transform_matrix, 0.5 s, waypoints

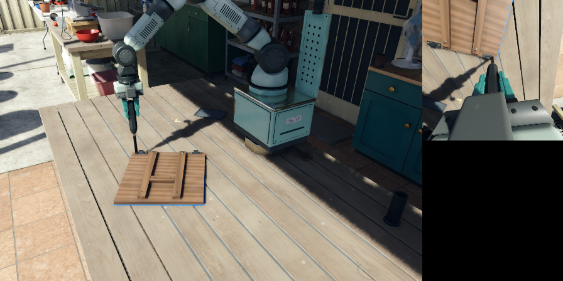R 516 -185 192, 0 0 -100, 100 -10 0, 29. Camera 830 963 729, -43 -75 -49, -87 50 0
matrix: 0.098 0.995 0.001 0.516 0.995 -0.098 0.005 -0.185 0.005 0.001 -1.000 0.192; gripper: 0.029

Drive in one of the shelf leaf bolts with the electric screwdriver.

matrix: 0.098 0.995 0.002 0.516 0.995 -0.098 0.006 -0.185 0.006 0.001 -1.000 0.187; gripper: 0.000
